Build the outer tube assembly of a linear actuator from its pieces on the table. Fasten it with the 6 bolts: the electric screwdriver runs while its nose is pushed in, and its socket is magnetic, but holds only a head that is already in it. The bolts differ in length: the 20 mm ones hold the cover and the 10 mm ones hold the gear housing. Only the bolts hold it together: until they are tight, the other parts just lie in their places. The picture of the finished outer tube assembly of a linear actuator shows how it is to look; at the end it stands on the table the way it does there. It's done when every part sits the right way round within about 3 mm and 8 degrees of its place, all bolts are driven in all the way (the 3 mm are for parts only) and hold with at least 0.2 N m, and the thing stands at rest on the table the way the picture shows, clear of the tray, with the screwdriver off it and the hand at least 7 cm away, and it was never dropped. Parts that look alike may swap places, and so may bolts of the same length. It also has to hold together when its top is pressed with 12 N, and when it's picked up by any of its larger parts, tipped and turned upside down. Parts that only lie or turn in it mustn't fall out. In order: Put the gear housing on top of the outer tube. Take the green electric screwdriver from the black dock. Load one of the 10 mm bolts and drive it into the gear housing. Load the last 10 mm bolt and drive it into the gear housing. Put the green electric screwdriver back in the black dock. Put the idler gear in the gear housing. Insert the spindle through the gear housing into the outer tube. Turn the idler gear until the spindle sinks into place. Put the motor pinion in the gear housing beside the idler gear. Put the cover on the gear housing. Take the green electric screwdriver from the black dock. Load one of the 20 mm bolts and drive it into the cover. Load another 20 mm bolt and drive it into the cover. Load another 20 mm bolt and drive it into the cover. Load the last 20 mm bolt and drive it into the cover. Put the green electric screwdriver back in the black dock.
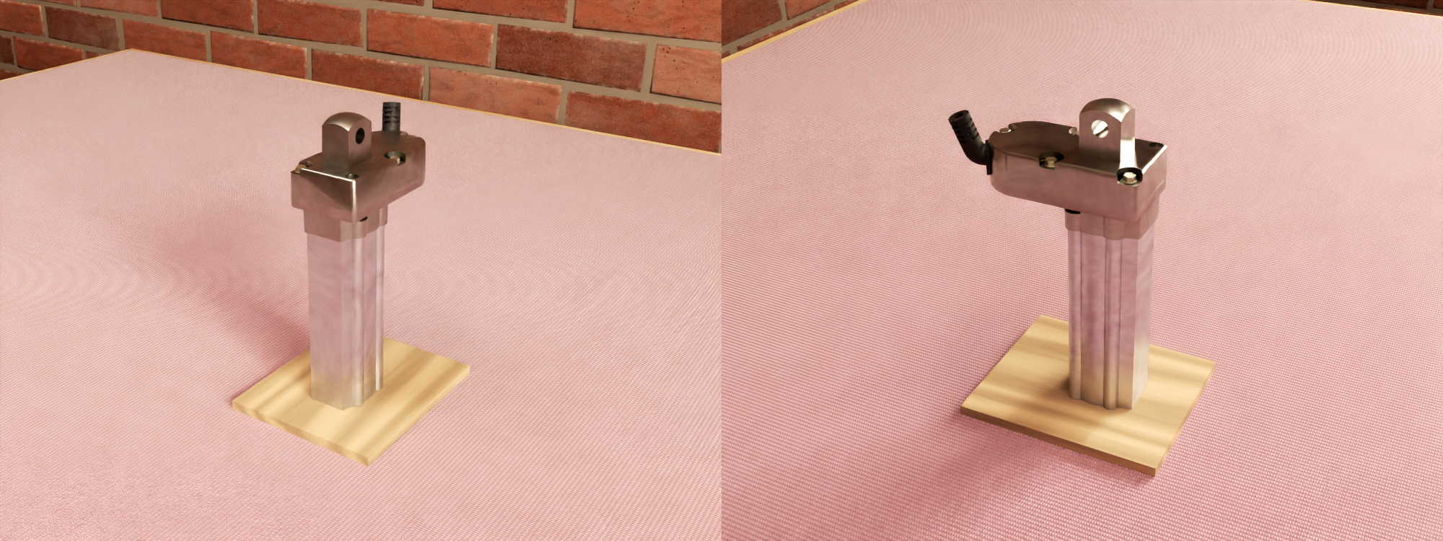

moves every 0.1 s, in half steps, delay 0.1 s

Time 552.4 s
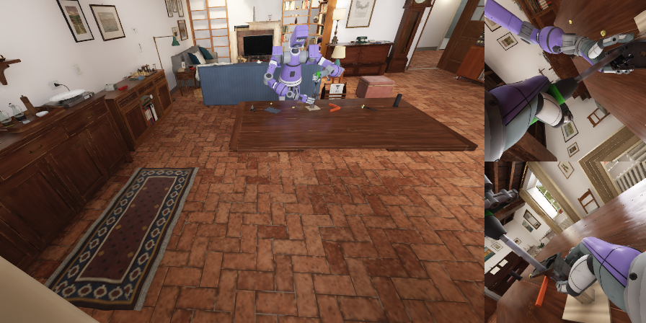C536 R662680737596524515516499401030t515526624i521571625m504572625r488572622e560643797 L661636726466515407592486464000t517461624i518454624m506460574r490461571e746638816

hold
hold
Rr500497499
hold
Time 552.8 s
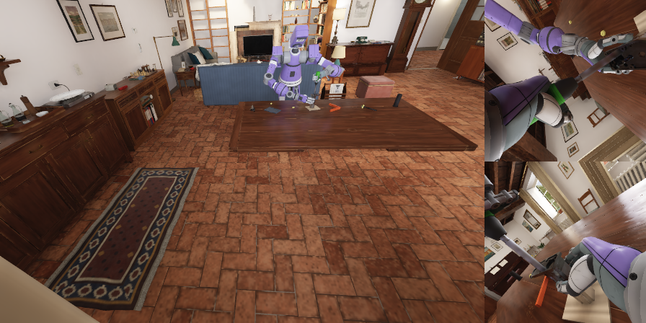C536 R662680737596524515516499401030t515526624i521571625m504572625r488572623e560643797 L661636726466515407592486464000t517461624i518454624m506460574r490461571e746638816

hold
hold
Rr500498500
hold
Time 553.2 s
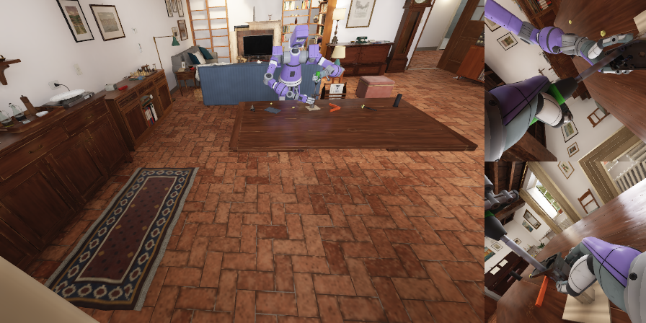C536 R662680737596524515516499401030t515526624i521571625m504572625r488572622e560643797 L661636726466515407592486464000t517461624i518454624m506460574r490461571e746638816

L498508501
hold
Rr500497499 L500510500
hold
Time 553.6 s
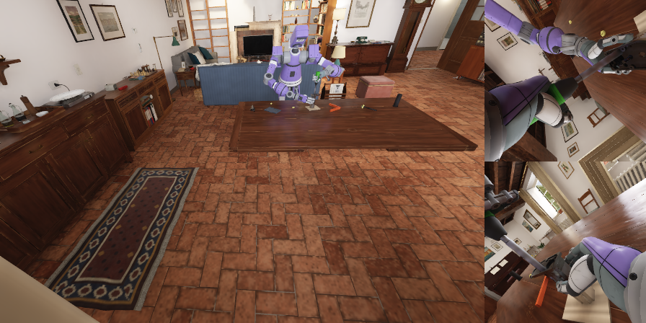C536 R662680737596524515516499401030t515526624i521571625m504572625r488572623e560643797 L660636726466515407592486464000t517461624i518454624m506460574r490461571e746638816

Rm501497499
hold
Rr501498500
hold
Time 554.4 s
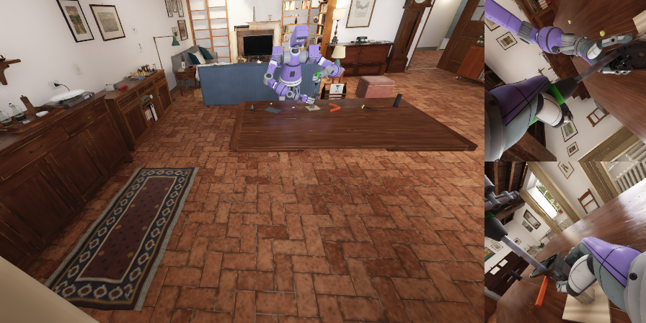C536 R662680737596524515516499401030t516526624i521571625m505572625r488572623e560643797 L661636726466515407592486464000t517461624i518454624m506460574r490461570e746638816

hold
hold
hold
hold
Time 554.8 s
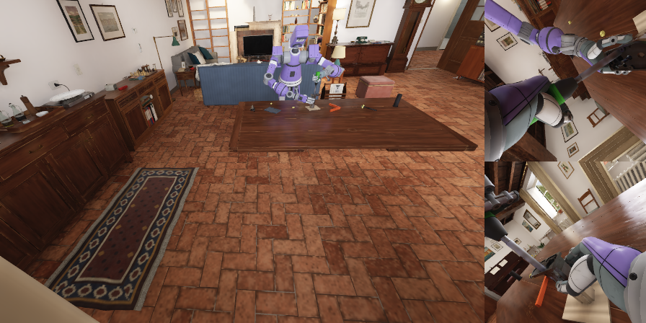C536 R662680737596524515516499401030t516526624i521571625m505572625r488572623e560643797 L661636726466515407592486464000t517461624i518454624m506460574r490461570e746638816

hold
L500510500
hold
L500508500
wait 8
Rm499497499
hold
Le433610513
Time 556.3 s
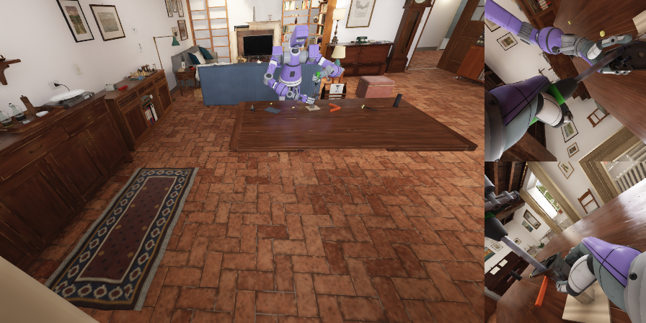C536 R662680737596524515516499401030t516526624i521571625m504572625r488572623e560643797 L661636726466515407592486464000t517461624i518454624m506460574r490461570e746638816

hold
hold
hold
hold
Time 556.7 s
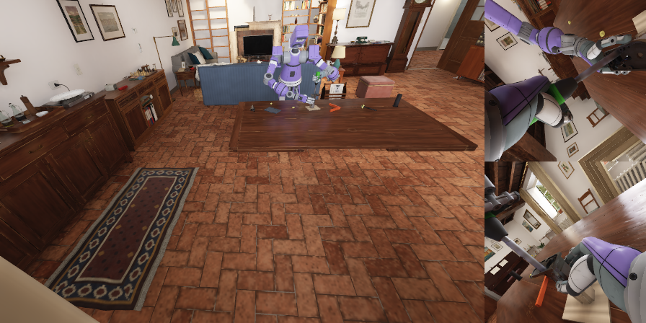C536 R662680737596524515516499401030t516526624i521571625m504572625r488572623e560643797 L661637726466515407592486464000t517461624i518454624m506460574r490462570e737651817

L498506501
L498502501
L498496501
L500494500
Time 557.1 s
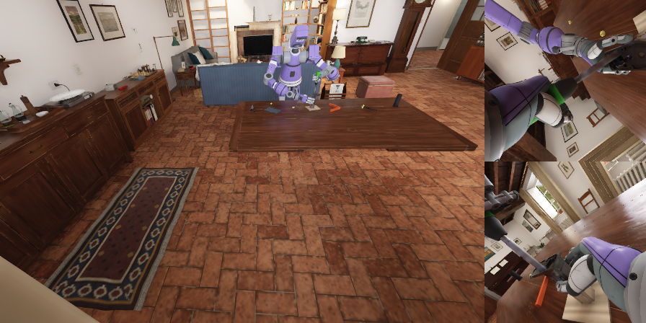C536 R662680737596524515516499401030t516526624i521571625m504572625r488572623e560643797 L661636726466515407592486464000t517461624i518454624m506460574r490461571e737651817

L500486500
L499472498
L500454500
L500444500
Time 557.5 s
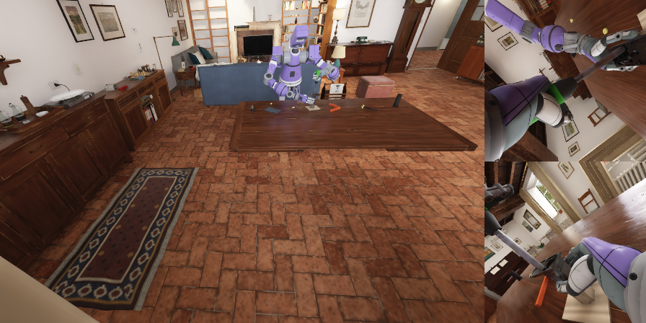C536 R662680737596524515516499401030t516526624i521571625m504572625r488572623e559643797 L661633726466514407592486464000t518461624i518454624m506460574r490461571e737650815

L500436500
L500434500
L500448500
Rm501497499 L500462500
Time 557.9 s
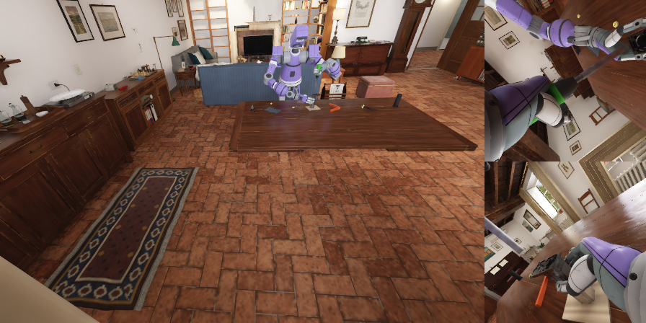C536 R662680737596524515516499401030t516526624i521571625m504572625r488572623e559643797 L660620726466514407592486464000t518461624i518454624m506460574r490461571e738645810

L500478500
hold
Rm500497499
Rr499497499
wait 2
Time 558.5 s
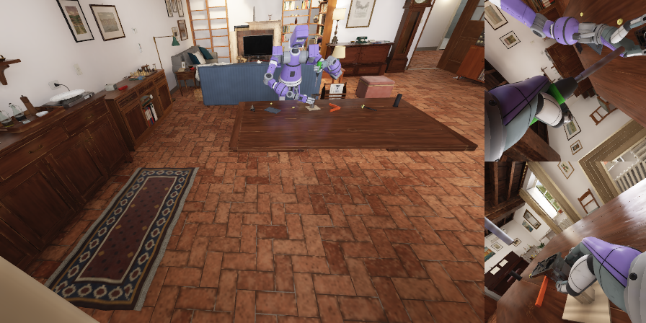C536 R662680737596524515516499401030t516526624i521570625m505572625r488571622e559643797 L660615726466514407592486464000t518461624i518454624m506460574r490461571e738642808

Rr500498500
hold
hold
hold
Rr501497499
hold
hold
Rr500498500
hold
hold
hold
Rr500497499
hold
hold
Rr500498500
hold
hold
hold
Rr500497499
hold
hold
Rr500498500
hold
hold
Rr500497499
hold
hold
Rr500498500
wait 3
Rr501497499
hold
hold
Ri499489497r500498500
hold
hold
Rt500511498i500493499m500498500r500498500
Rt500503500i500498500m500499500r500499500
Rt500499500i500501500m500501500r500501500
Rt500499500i500501500m500502500r500502500
Rt500498500i500502500m500502500r500503500
Rt500498500i500503500m500503500r500503500
Rt500492500i500507500m500507500r500507499
Rt499492500m500505500
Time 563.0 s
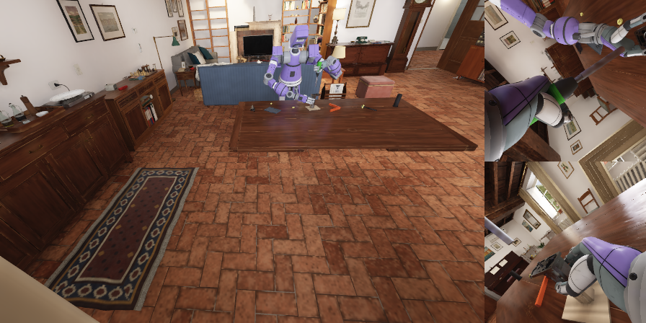C536 R662680737596525516516499401037t516523624i521574625m504575625r488575623e560643797 L660615726466514407592486464000t518461624i518454624m506460574r490461571e738642808

Rt499493500
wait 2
Rt500499500
Rt500496500i500503500m500503500r499502500
Rt500493500i500506500m500506500r499505500
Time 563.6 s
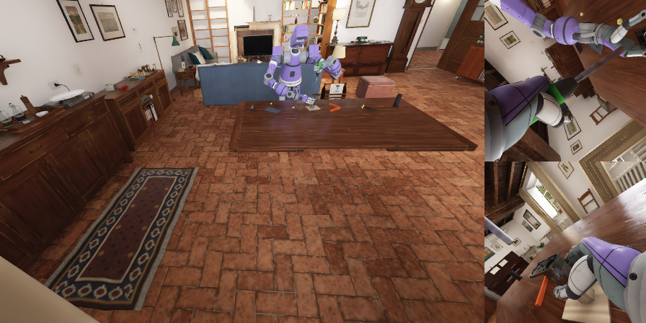C536 R663680737596524515516499401049t515515624i521579625m504579625r488580622e560643797 L660615726466514407592486464000t518461624i518454624m506460574r490461571e738642808

Rt500494500
hold
hold
hold
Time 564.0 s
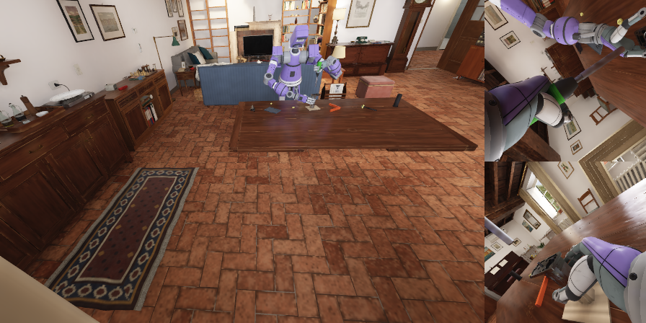C536 R663680737596524516516499401061t515508624i521585625m504585625r487585622e560643797 L660615726466514407592486464000t518461624i518454624m506460574r490461571e738642808

R496500500t500497500i500503500m500503500r500504500
R483496497t500496500i500504500m500504500r500505500
R466490494
R445484492
R430482490
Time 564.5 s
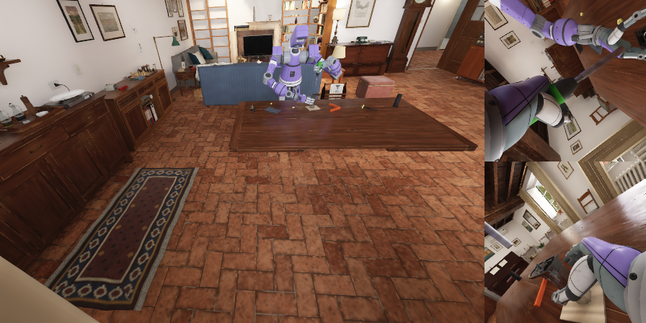C536 R659679736596524515516499401068t515505624i521588625m504588625r487590622e557641797 L661615726466514407592486464000t518461624i518454624m506460574r490461571e738642808

R422480487
R428480489
R442484491
R462490494
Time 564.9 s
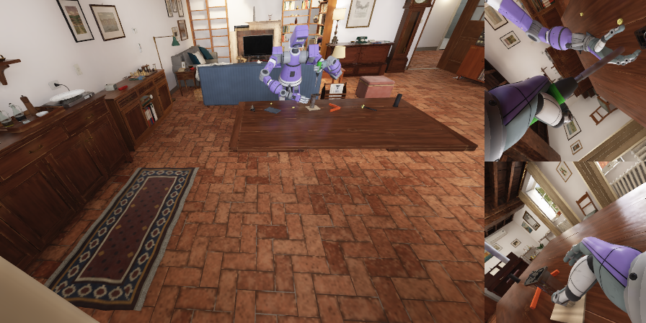C536 R645676734596524515516499401069t515505624i521589625m504589625r487590622e548632798 L660615726466514407592486464000t518461624i518454624m506460574r490461571e738642808

hold
R496500500
R500500500
hold
hold
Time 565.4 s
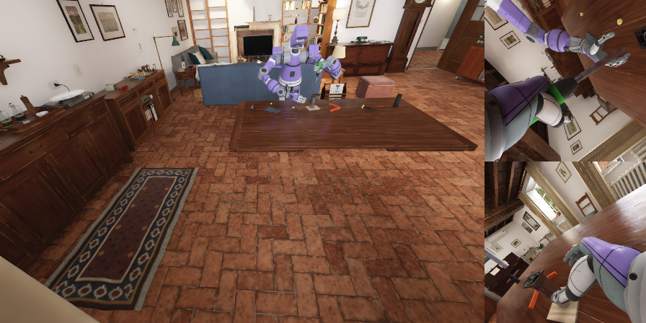C536 R639674733596524516516499401069t515505624i521589625m504589625r487590622e546630798 L660615726466514407592486464000t518461624i518454624m506460574r490461571e738642808

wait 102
R500492500 L507500496
R500474500 L522504491
R500452500 L542508481500498500500
R501430502 L563512473500496500500
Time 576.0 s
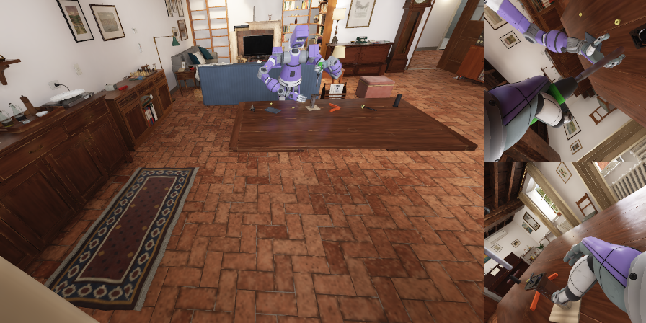C536 R638671732596524515516499401069t515505624i521589625m504589625r487590622e545628798 L664616725466514407592486464000t518461624i518454624m506460574r490461571e738642809

R501426502 L577516466502494499500
R501436502 L586518462502494499500
R501458502 L587518459502494499500
L587518459502494499500
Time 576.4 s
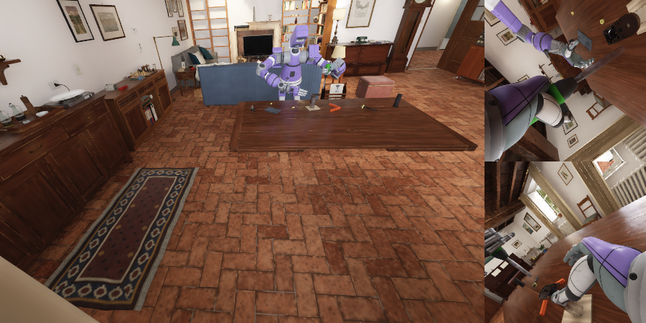C536 R639657733596525515516499401069t515505624i521589625m504589625r487590622e541620798 L681620717469514406594486467000t518461624i518454624m506460574r490461571e741642812

L587520459501494497500
L591520458501494497500
L587518459500494500500e500488491
L583518461500494500500
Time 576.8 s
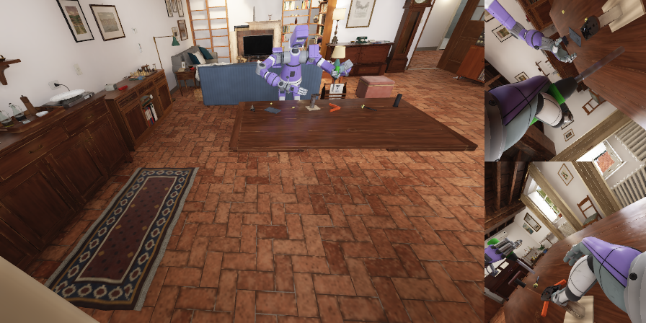C536 R639655733596524515516499401069t515505624i521589625m504589625r487590622e541618798 L700624709473514405595486471000t518461624i518454624m506460574r490461571e741642812

L570516465502494499500
L552512474
L532506484502496499500
L513500494
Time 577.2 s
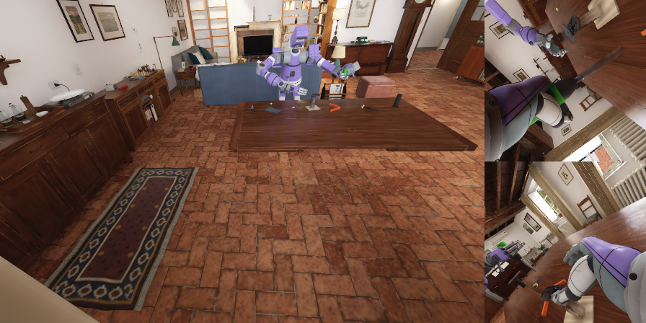C536 R639655733596524515516499401069t515505624i521589625m504589625r487590622e541618798 L713627702475514404595486473000t518461624i518454624m506460574r490461571e740640809

hold
hold
L501500502
R500498500
hold
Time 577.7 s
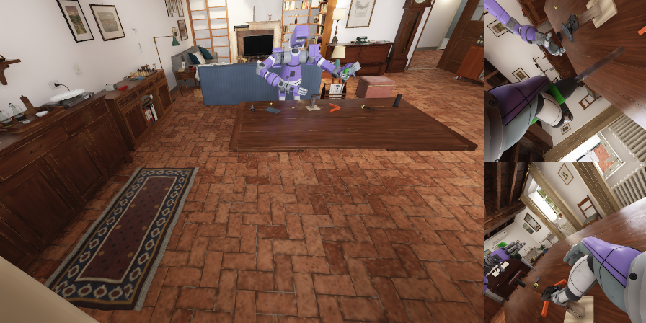C536 R639655733596524515516499401069t515505624i521589625m504589625r487590622e541618798 L714628702476514404596486474000t518461624i518454624m506460574r490461571e740639808

hold
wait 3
B500502500
B500504500
B499507500
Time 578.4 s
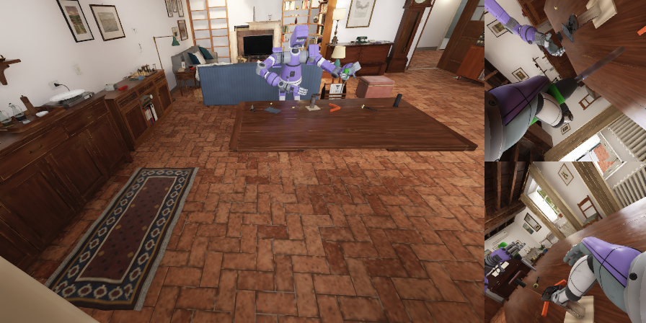C536 R639655733596524515516499401069t515505624i521589625m504589625r487590622e541618798 L715627702476514404596486474000t518461624i518454624m506460574r490461571e740639808

B499510500
B499512500
B498514500
B498517500
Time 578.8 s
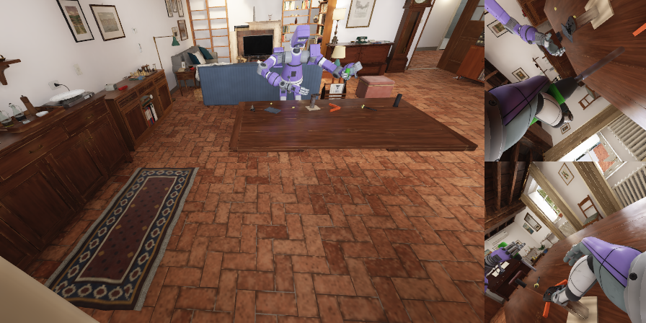C536 R643655733596524515516499401069t515505624i521589625m504589625r487590622e545618798 L718627702476514404596486474000t518461624i518454624m506460574r490461571e744639808

B498519500
B498521500
B498523500
B497525500
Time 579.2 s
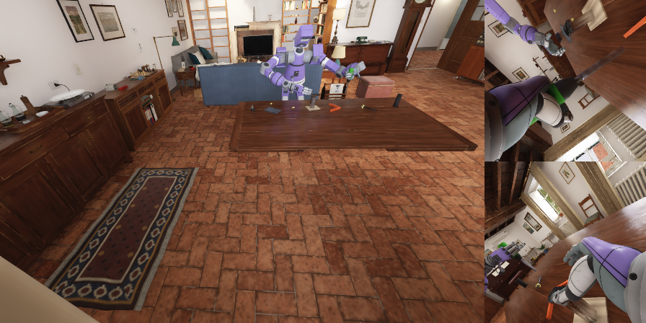C536 R651655733596524515516499401069t515505624i521589625m504589625r487590622e553618799 L726628702476514404596486474000t518461624i518454624m506460574r490461571e752639809

B497527500
B497529500
B497531501
B497532501
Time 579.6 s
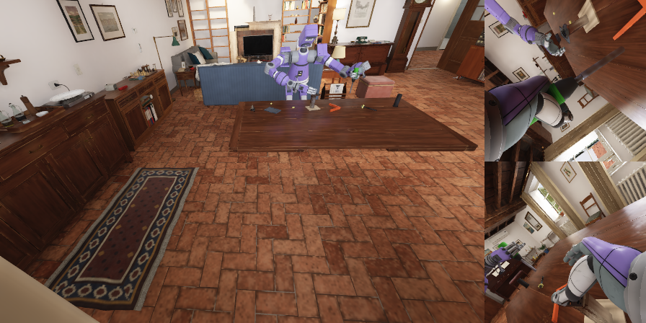C536 R662655733596524515516499401069t515505624i521589625m504589625r487590622e564618799 L738627702476514404596486474000t518461624i518454624m506460574r490461571e764639809

B497533500
B496535500
B496537500
B496538500
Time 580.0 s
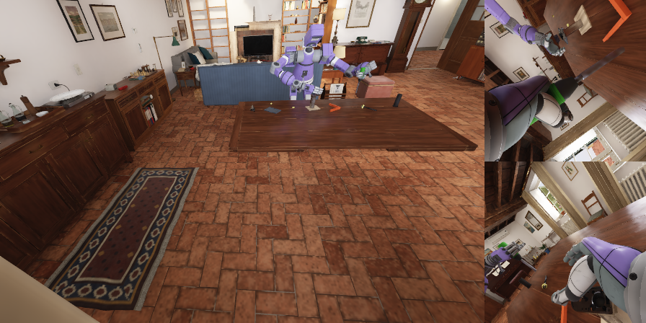C536 R677655733596524516516499401069t515505624i521589625m504589625r487590622e579618799 L752628703476514404596486474000t518461624i518454624m506460574r490461571e778639809

B496539500
B496540500
B496540500
R498500501 B496541500
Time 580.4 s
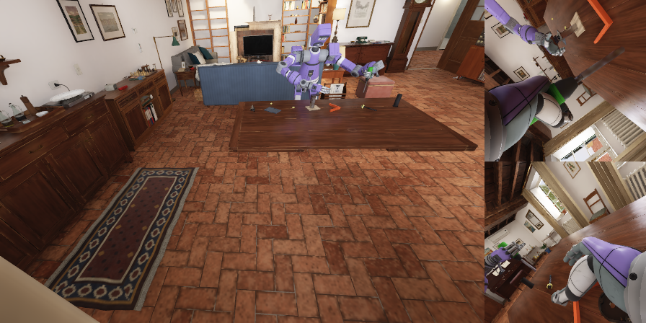C536 R694655734596524516516499401069t515505624i521589625m504589625r487590622e595618799 L769628703476514404596486474000t518461624i518454624m506460574r490461571e794639810

B496541500
B495541501
B495541501
B496540500
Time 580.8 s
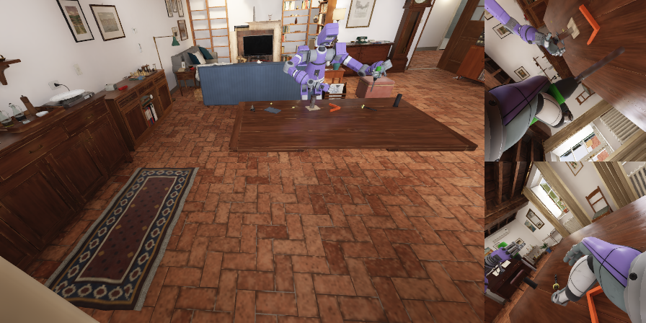C536 R711655734596524516516499401069t515505624i521589625m504589625r487590622e613618800 L787628703476514404596486475000t518461624i518454624m506460574r490461571e812639810

B496541500
B496541500
B496540500
B496539500
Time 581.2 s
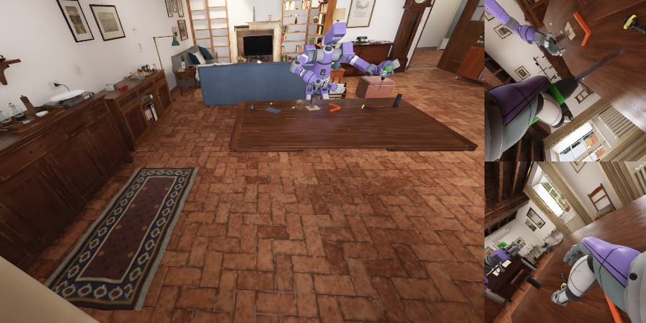C536 R729655735596524516516499401069t515505624i521589625m504589625r487590622e630618800 L805628704476514404596486475000t518461624i518454624m506460574r490461571e830639811

B496538500
B496536500
B496535500
B497534500
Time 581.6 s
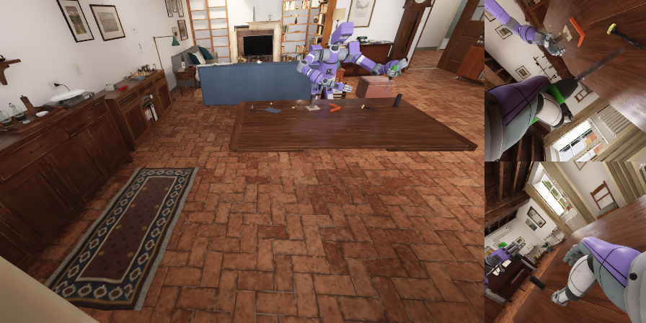C536 R743655735596524516516499401069t515505624i521589625m504589625r487590622e647618800 L819628704476514404596486475000t518461624i518454624m506460574r490461571e846639811

B497532501
B497531501
B497529500
B497527500
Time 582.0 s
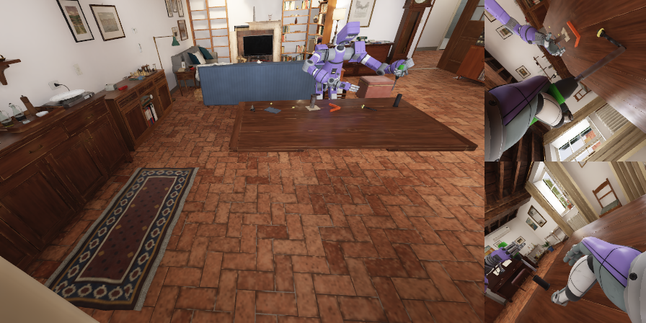C536 R760655735596524516517499401069t515505624i521589625m504589625r487590622e661618801 L835628705477514404596486475000t518461624i518454624m506460574r490461571e860639812

B497525500
B498524500
B498522500
B498520500
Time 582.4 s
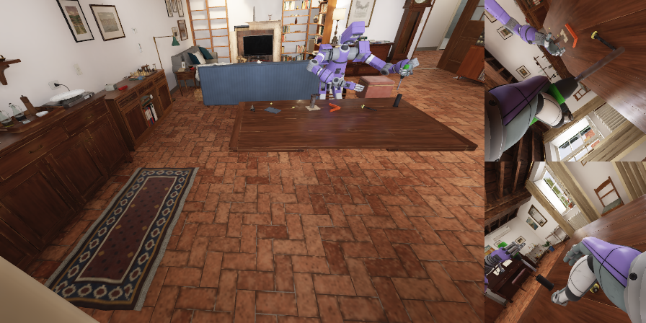C536 R770655736596524516517499401069t515505624i521589625m504589625r487590622e672618801 L846627705477514404596486475000t518461624i518454624m506460574r490461571e871639812

B498517500
B498515500
B499512500
B499509500
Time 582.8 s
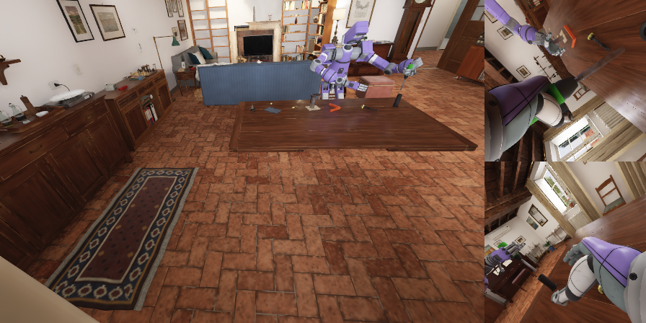C536 R778655736596524516517499401069t515505624i521589625m504589625r487590622e680618801 L854628705477514404596486475000t518461624i518454624m506460574r490461571e879639812

B499507500
B499505500
hold
hold
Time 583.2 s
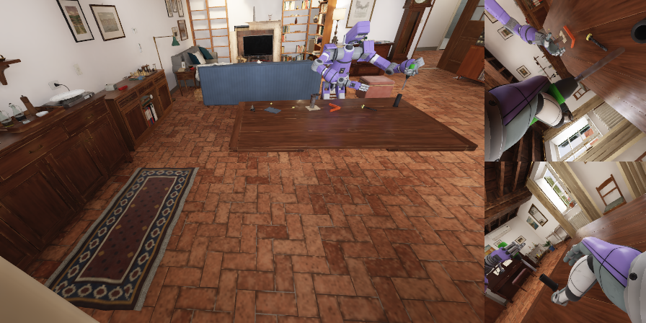C536 R781655736596524516517499401069t515505624i521589625m504589625r487590622e683618801 L857628706477514404596486475000t518461624i518454624m506460574r490461571e882639812

hold
hold
hold
hold
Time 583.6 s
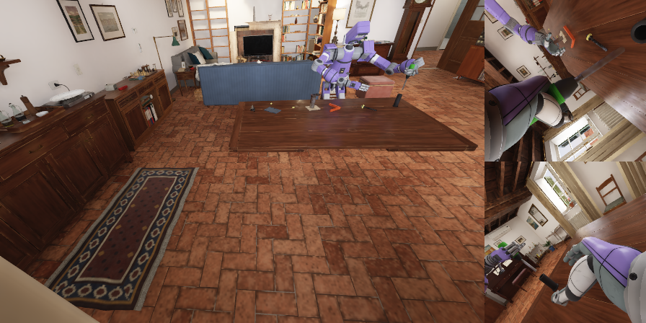C536 R781655736596524516517499401069t515505624i521589625m504589625r487590622e683618801 L857628705477514404596486475000t518461624i518454624m506460574r490461571e882639812

hold
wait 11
L498506501
L497516504502500499500
L497526504
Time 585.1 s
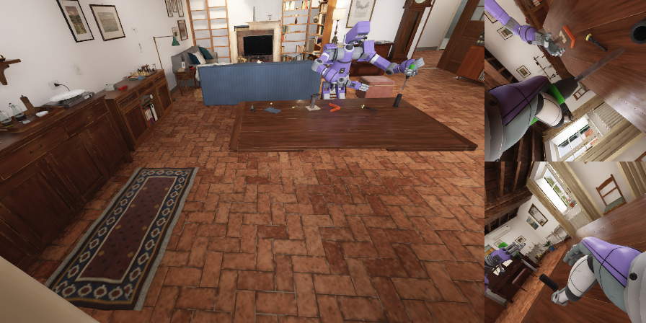C536 R782655736596524516517499401069t515505624i521589625m504589625r487590622e683618801 L857629706477514404596486475000t518461624i518454624m506460574r490461571e882640812

L497528504504500498500
L497520504
L497510504
hold
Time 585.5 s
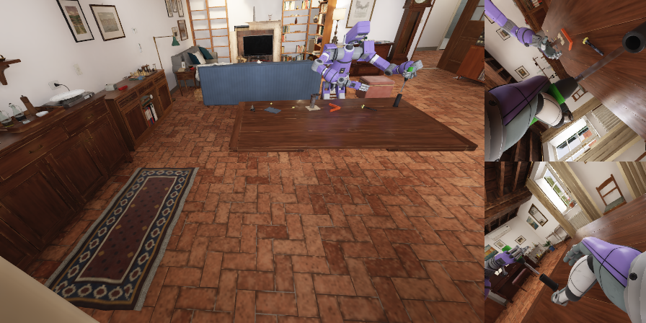C536 R782655736596524516517499401069t515505624i521589625m504589625r487590622e683618801 L857634706477515404596486474000t518461624i518454624m506460574r490461571e882642814

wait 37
L500506500
L502522499
L501540497501500497500
L499552498
